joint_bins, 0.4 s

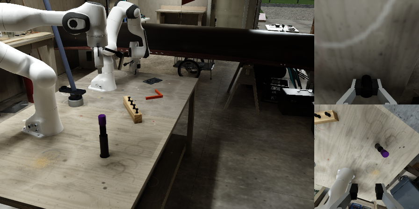R joints 54 -54 -44 139 -35 86 -182, 423 -402 1161, 0 0 -100, 48 -88 0, 31. L joints -49 26 -22 146 44 14 -113, 130 775 780, 0 0 -100, 0 100 0, 17. Camera 1007 -1458 1511, -26 88 -40, 96 29 2

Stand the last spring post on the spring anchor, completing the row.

128 128 128 128 128 128 128 99 149 116 114 136 114 133 149 0
